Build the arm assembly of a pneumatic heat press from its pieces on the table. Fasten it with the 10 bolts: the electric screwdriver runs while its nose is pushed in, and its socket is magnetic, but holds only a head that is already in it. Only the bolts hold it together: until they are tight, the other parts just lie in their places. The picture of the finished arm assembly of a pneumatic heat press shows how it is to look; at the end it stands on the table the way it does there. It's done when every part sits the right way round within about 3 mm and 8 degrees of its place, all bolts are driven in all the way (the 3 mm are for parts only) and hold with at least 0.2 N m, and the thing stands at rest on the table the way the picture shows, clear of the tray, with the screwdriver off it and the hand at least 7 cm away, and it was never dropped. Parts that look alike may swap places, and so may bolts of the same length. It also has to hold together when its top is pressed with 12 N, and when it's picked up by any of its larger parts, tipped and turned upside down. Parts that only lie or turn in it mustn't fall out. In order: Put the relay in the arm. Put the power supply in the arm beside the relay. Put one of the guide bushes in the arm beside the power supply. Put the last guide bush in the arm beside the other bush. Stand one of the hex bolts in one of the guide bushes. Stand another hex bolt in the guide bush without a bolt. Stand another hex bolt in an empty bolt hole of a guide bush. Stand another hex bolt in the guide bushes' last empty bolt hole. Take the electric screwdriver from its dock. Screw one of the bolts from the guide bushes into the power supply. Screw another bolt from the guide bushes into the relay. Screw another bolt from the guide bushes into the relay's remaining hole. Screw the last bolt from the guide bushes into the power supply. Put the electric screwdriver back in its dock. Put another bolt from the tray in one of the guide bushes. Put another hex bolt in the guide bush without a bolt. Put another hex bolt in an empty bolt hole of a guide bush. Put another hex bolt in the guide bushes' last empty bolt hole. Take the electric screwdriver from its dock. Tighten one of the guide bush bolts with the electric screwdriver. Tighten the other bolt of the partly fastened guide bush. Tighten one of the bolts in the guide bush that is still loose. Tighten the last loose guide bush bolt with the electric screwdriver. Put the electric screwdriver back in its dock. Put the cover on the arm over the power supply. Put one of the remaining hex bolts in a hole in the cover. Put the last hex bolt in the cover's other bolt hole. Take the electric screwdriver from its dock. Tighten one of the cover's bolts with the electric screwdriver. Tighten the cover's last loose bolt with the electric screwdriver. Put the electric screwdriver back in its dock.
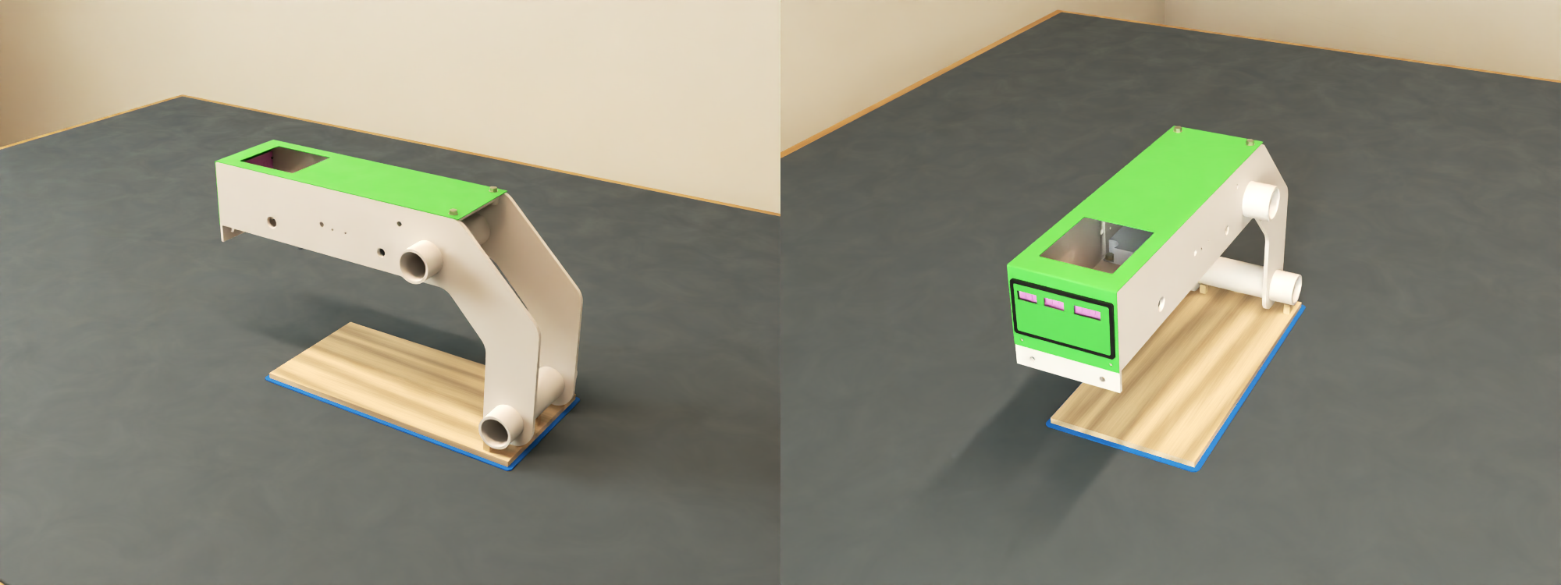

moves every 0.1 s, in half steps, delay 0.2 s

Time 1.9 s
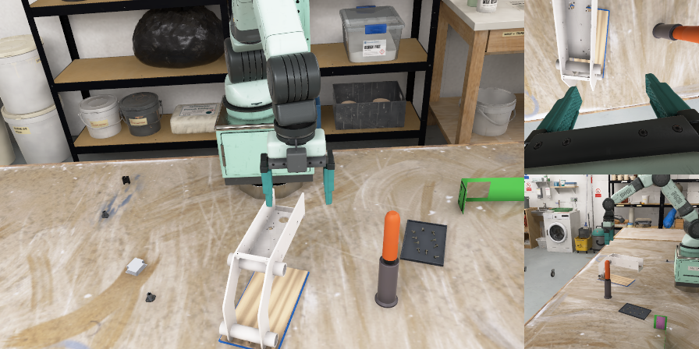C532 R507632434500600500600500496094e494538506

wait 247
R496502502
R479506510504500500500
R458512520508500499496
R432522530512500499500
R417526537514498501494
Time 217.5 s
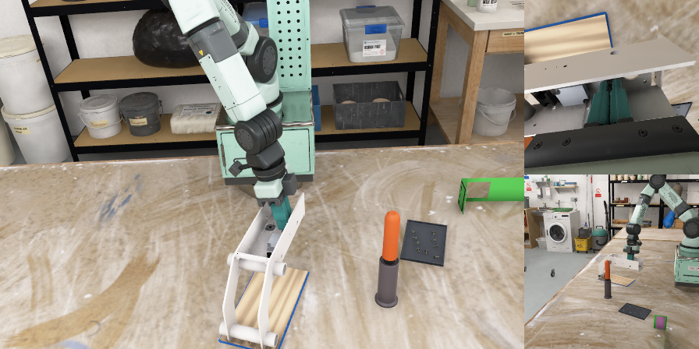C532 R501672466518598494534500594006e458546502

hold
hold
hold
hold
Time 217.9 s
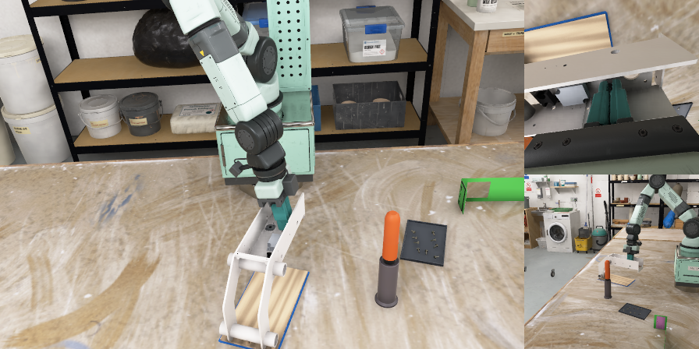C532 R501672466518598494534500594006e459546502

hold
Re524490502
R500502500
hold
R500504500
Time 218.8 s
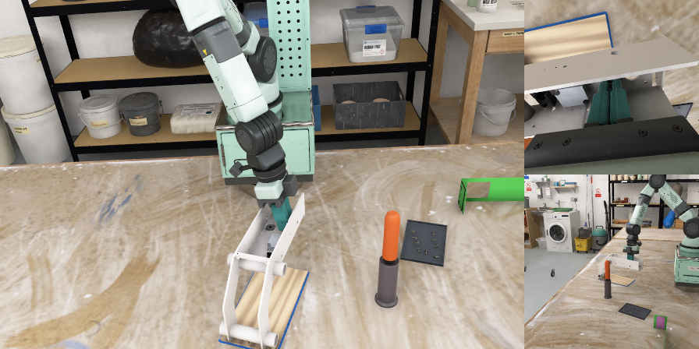C532 R501672466518598494534500594006e462545502

hold
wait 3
R500500500500500500514
R502500500500500500506
hold
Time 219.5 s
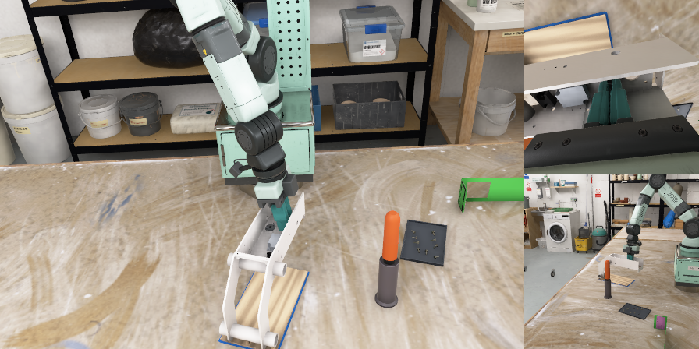C532 R501672466518598494534500594006e462545502

R500500500
R498498500
R500490500
R500480500500500500510
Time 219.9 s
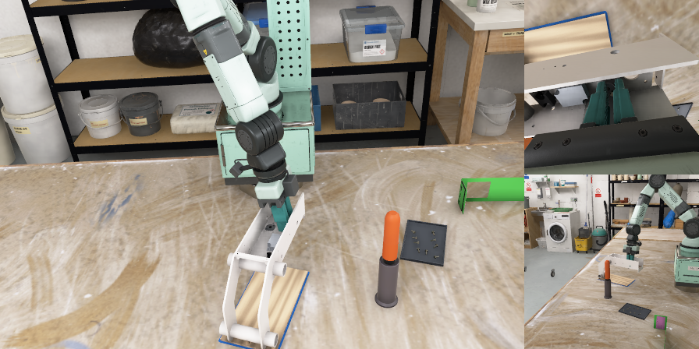C532 R501672466518598494534500594012e462545502

R500472500
R500470500
R500480502
hold
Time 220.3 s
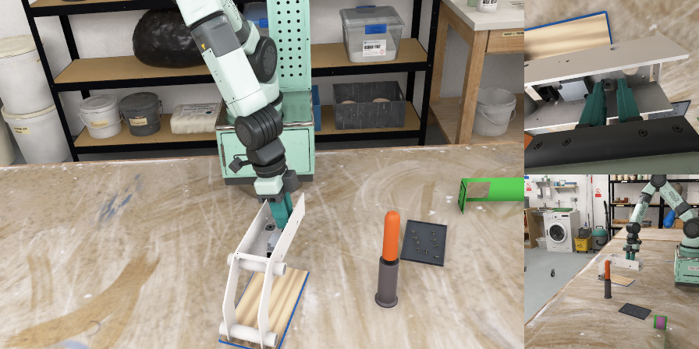C532 R501668466518598494534500594022e460542505

hold
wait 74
R500498500
R500480500
R500458500500502500500
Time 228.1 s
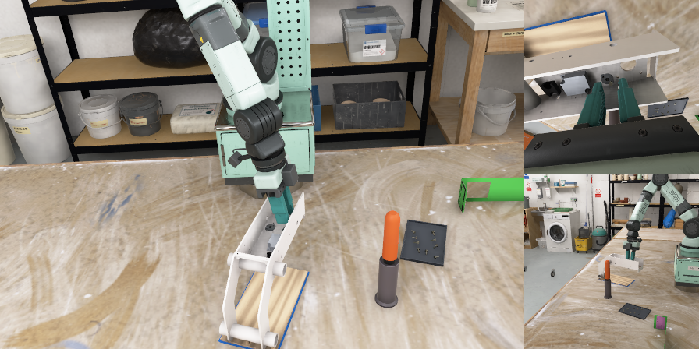C532 R501666466518598494534500594022e460542506

R514448505503510510500
R535450513510518521500
R560470523515524529500
R577502529517526533500
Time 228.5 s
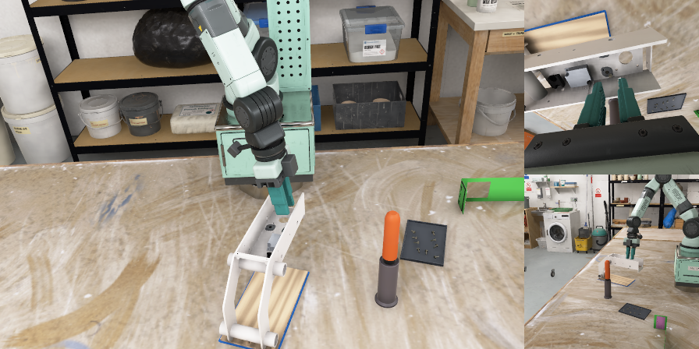C532 R503657467513599495539500592022e467535512

R589520532517526531500
R591528532517524529500
R587532533518522525500
R589536534518522523500e582560449
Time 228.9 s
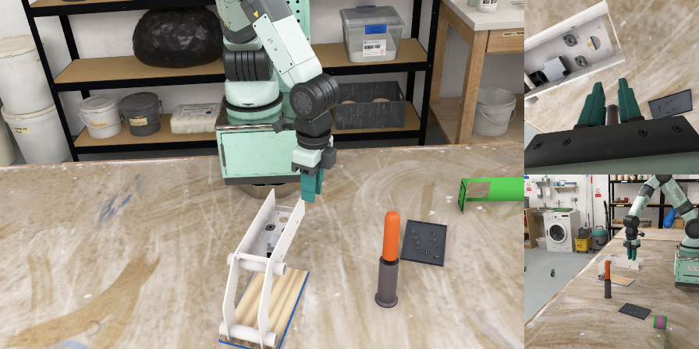C532 R520658473491599507555500583022e489539504

R587536533518522523500
R587538531520522522504
R587540531520522520500
R587544533522522518500
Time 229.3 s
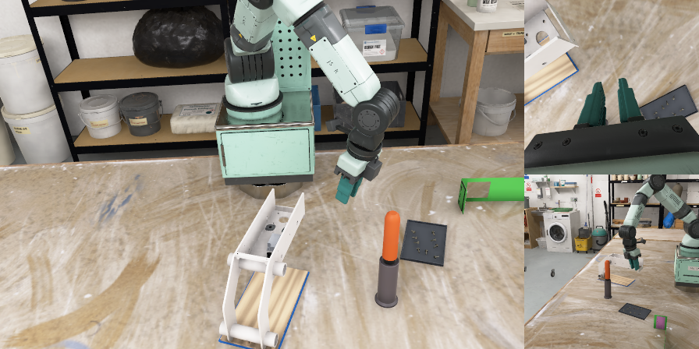C532 R539665480476594523568500573022e507553494

R587544533521522516497
R587546533523522516500
R585550531523522516500
R583556531525522516500
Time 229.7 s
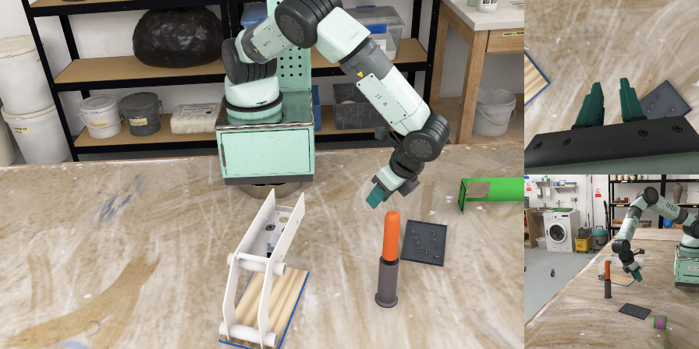C532 R557674487468585542580500561023e524573489

R573560528525522516500
R560564525525522514500
R539560515519518508500
R517550507510510503500
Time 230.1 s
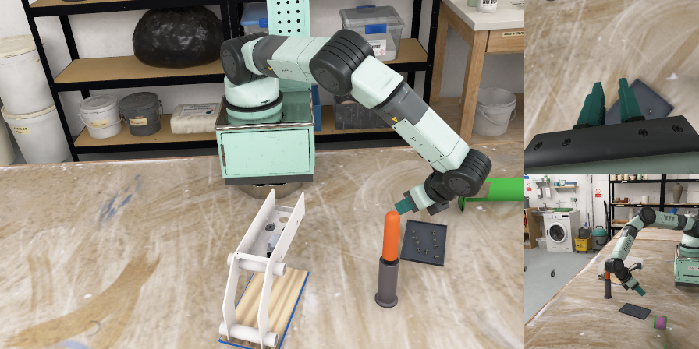C532 R574686493467571562588500547023e537600489

R504536500
R502522498
R502512498
R500508500
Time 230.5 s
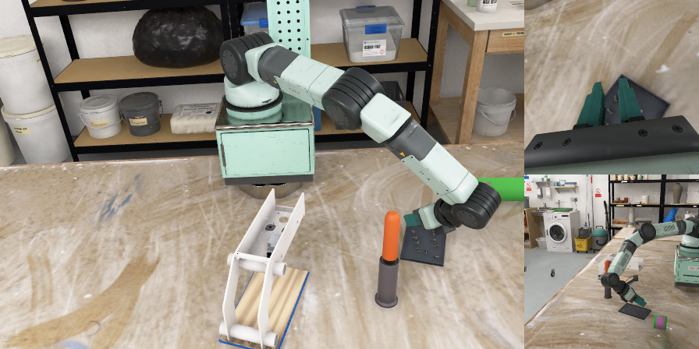C532 R578696494469565569591500541023e539611490

hold
hold
hold
hold
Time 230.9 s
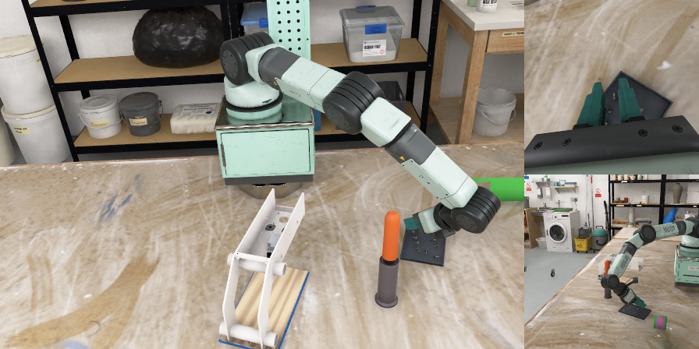C532 R578697494469566569591500541023e540612490

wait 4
R500502500500500500487
R500506500
R500510502
R500512502
R500512500
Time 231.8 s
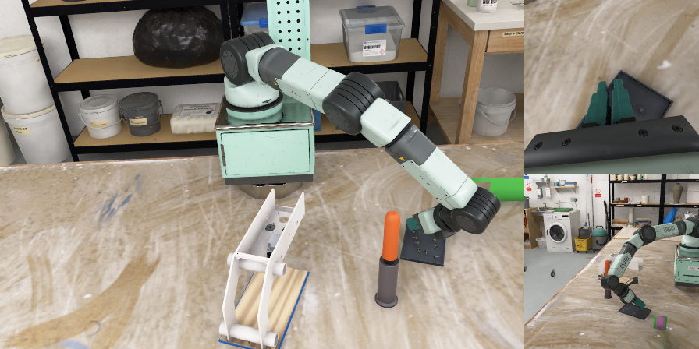C532 R578698494469565569591500541010e540613490

R500510500
R500508500
R500508500
R500506500
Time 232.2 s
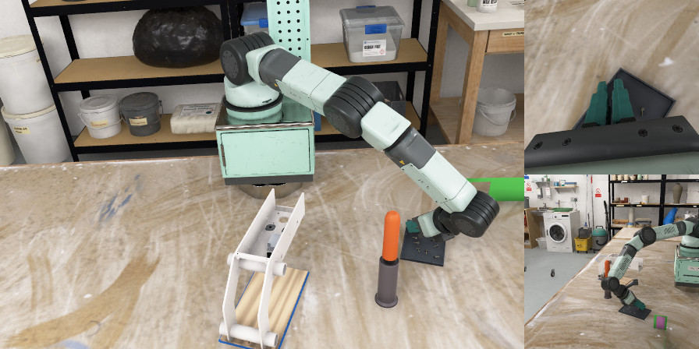C532 R578700494469565569591500541010e540615490

R500506500
R500506500
hold
R500500500
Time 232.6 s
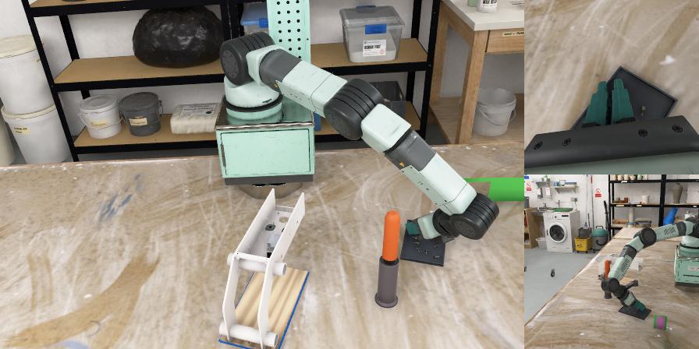C532 R578701494469565569591500541010e540616490

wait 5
R500500500500500500490
hold
hold
hold
hold
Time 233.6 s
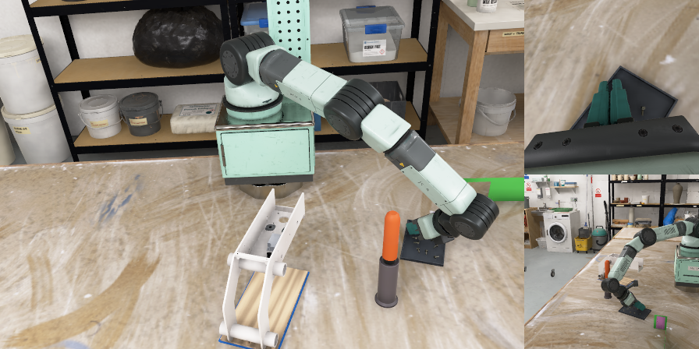C532 R578701494469565569591500541006e540616490

R500492500
R500482500
R500476500
R500478500
R500486500
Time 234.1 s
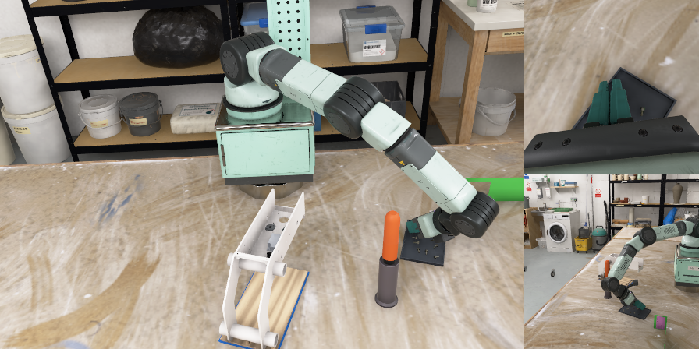C532 R578699494469566569591500541006e540613490

hold
hold
R500500500
hold
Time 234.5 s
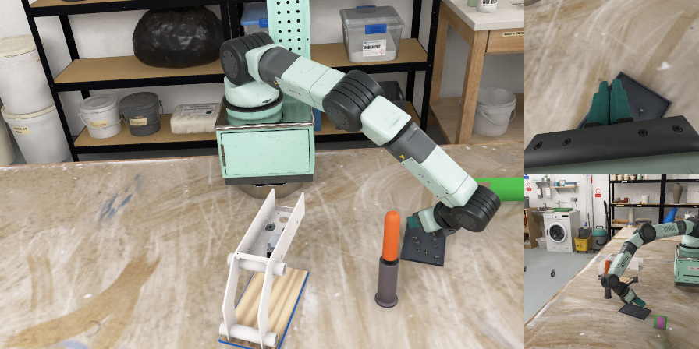C532 R578697494469565569591500541006e540611490

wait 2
R500496500498504500500
R492482497492518499500
R481464492486536495500
R467452485479548494500
R452446480476554496500
R440446475474558498500
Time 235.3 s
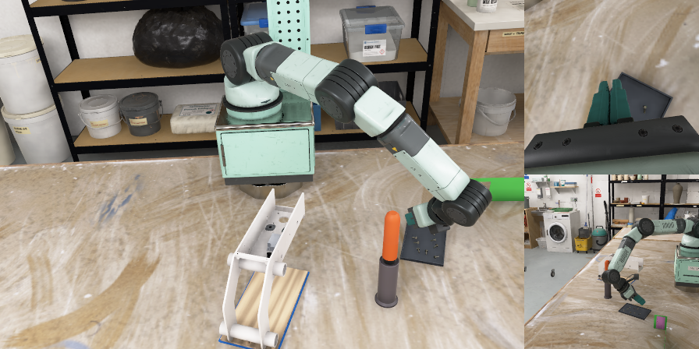C532 R575691493483571568597500524006e529594484

R431446472472560500500
R425450470474558504500
R419448467475560508500
R417450467477558510500
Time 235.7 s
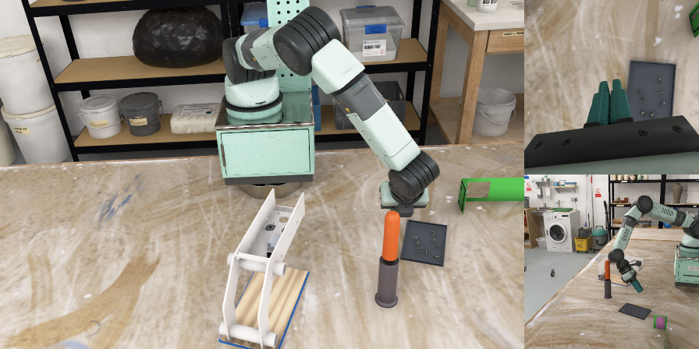C532 R562680488510584554598500482006e509567486

R417452467479556512500
R411454466479558516500
R411454466479558518500
R415458467482556520500
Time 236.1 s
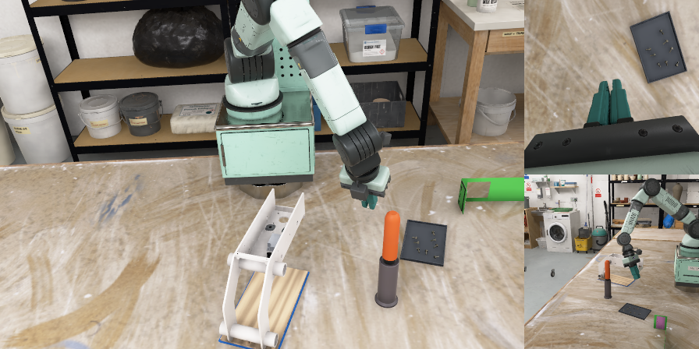C532 R544670481522592531581501441006e497547498

R413458467484558521500
R413462471488556523500
R409464472488556523500
R413470473492556525500
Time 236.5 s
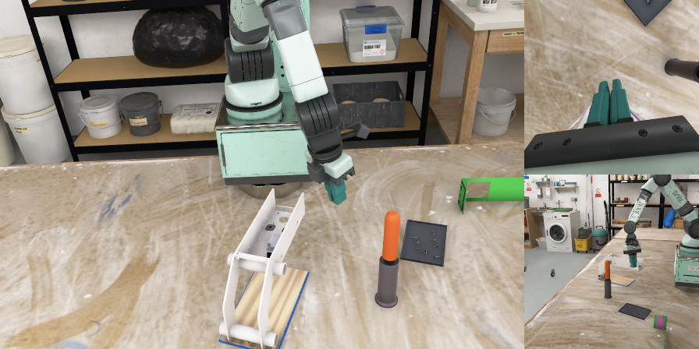C532 R525661474517598510548501413006e495535511

R416472475494556527500
R420478477496556528500
R426486478500556526500
R438502483502556526500e529516485
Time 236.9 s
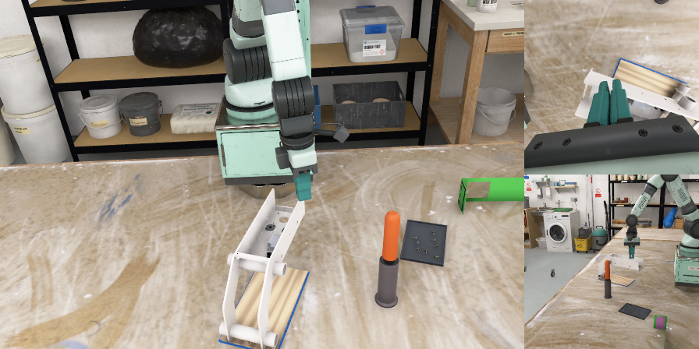C532 R506654469501600501508501400006e499531518

R449518490504552526500
R466542497504534518500
R482558500503516508500
R492558501
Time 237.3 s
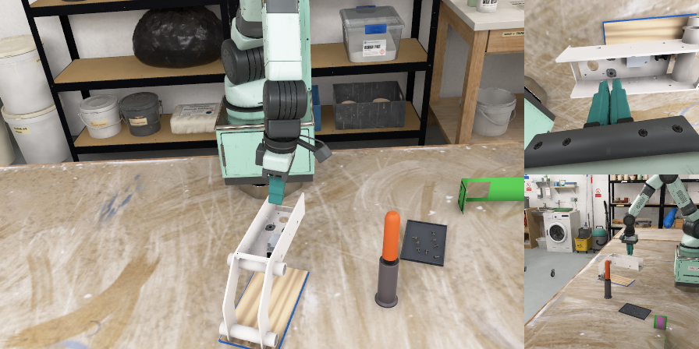C532 R494656466484599506469500405006e506536513

R496550502
R498534502
R498522502
R500512500
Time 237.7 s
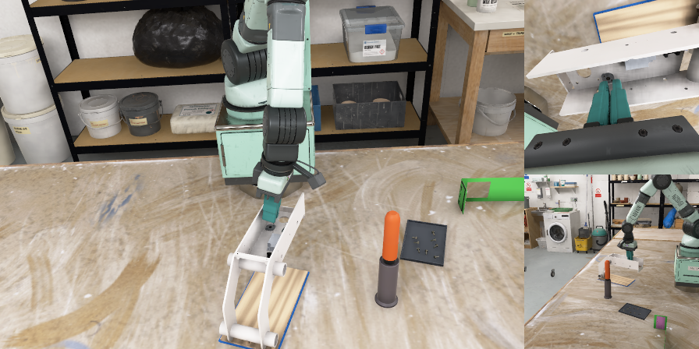C532 R492667466482598507465501406006e508542506

R500506500
hold
hold
R500500500
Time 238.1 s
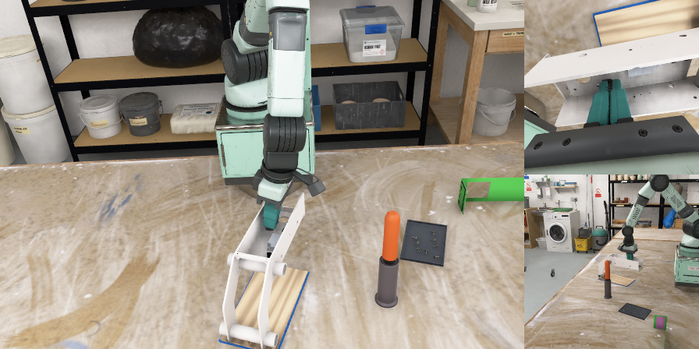C532 R492670466482598507465501406006e508543505

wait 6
R500502498
R500506498
R500508498
R500506500
R500504500
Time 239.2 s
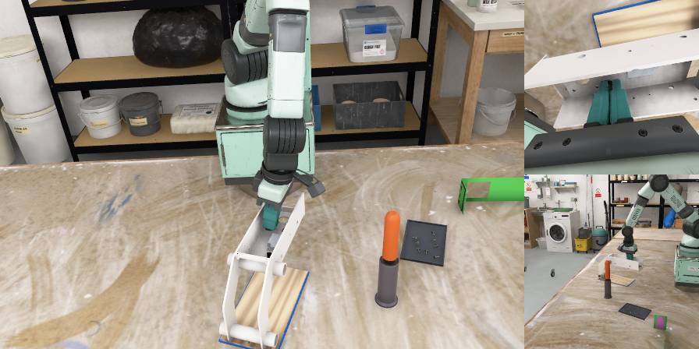C532 R492671466482598507466501406006e508544504

R500504500
R500504500
R500504500
R500504500
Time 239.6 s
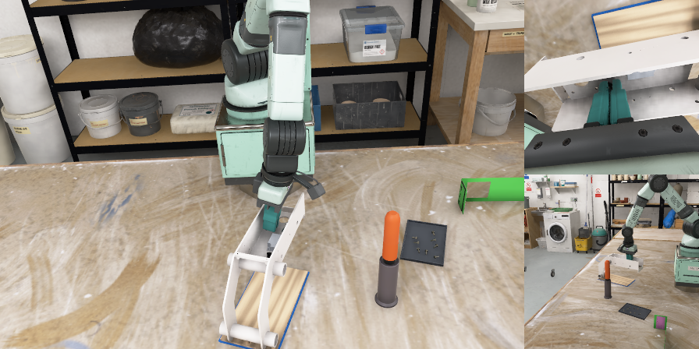C532 R492672466482598507466501406006e508544503

R500504500
R502504500
R500504500
R500500500
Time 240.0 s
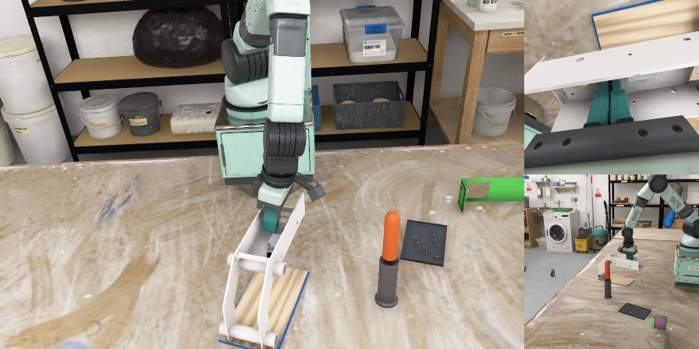C532 R492672466482598507465501406006e508545503

hold
hold
hold
hold
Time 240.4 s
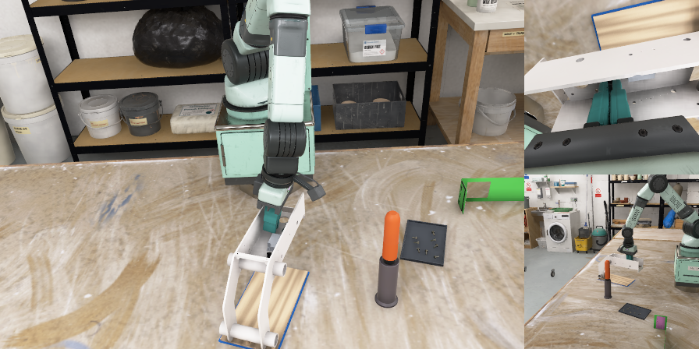C532 R492672466482598507466501406006e508545503

hold
hold
R500500500500500500515
R500500500500500500506
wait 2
R500496500
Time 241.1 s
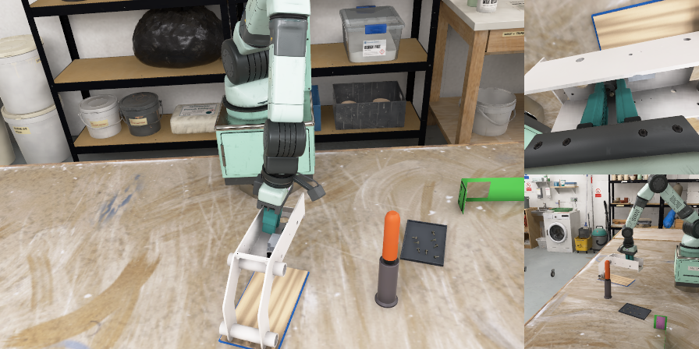C532 R492672466482598507465501406012e508545503

R500486500
R500476500500500500510
R500470500
R500474500
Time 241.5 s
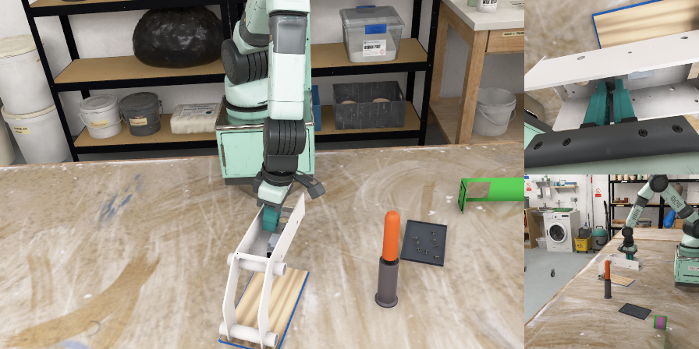C532 R492670466482598507466501406012e508543505

R500486500
hold
hold
hold
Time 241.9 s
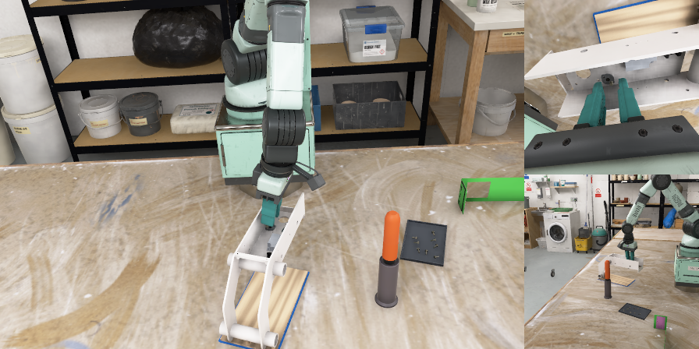C532 R492666466482598507465501406022e507541507

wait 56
R500496500
R500476500
R500454500498496500500
R506438499497478494500
R512434499499460490500
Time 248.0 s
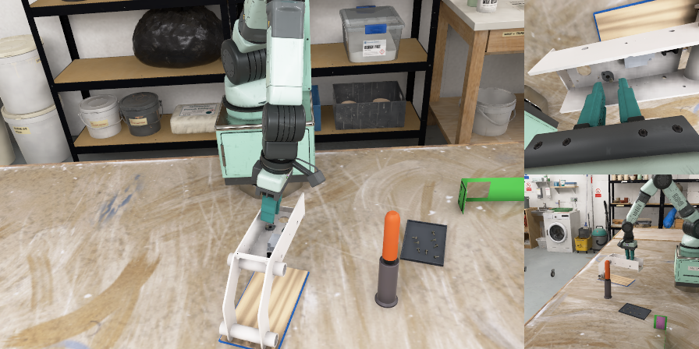C532 R492661466482598506467500406022e507538511

R516444501499448486500
R520462502501444486500
R526476504501440484500
R532486503503438484500
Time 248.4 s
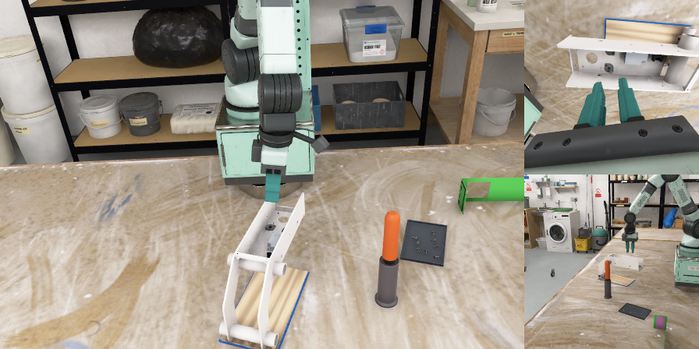C532 R495649466490600500501501400022e499530520

R535494505505438484500
R537498507507438485500
R539502507509438485500
R539508507511438487500
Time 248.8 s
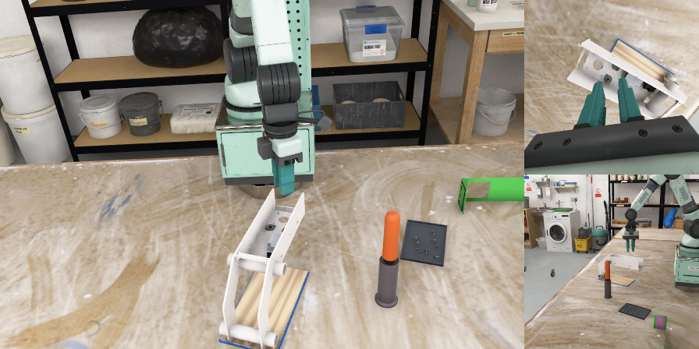C532 R503647467502600502546501411022e493529521

R539512511513440487500
R539514513513438489500
R539516513513440491500
R539518511513440493500
